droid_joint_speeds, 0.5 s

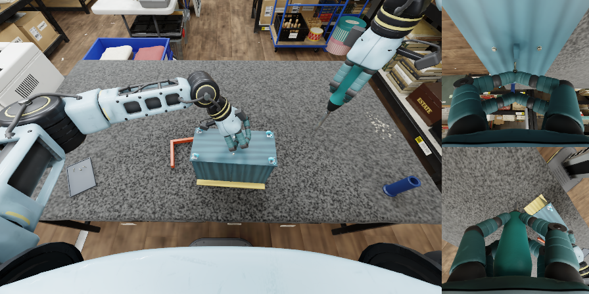R joints 104 62 -83 103 -80 107 88, 456 -289 1158, 1 -1 -100, -70 71 -2, 12, tips 19 -15 129, 19 13 129, -19 7 128, -19 -8 128. L joints 76 24 -88 96 -86 59 60, 434 -78 984, -7 -54 -84, 99 -11 -1, 0, tips 19 5 109, 19 -6 109, -19 -6 109, -19 6 109. Torso joints 758. Base. Head 0 58. Camera 123 -2 1443, 53 0 -85, 0 -100 0

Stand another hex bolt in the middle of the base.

[0.00, 0.00, 0.00, 0.00, 0.00, 0.00, 0.00, 1.00, 0.000, 0.000, 0.000, 0.002, 0.000, 0.000, 0.000, 0.000, 0.000, 0.000, 0.000, 0.000, 0.00, -0.01, 0.00, -0.01, -0.01, 0.00, 0.03, 1.00, 0.000, 0.000, 0.000, 0.000, 0.000, 0.000, 0.000, 0.000, 0.000, 0.000, 0.000, 0.000, 0.000, 0.000, 0.000, 0.000, 0.00, 0.00]
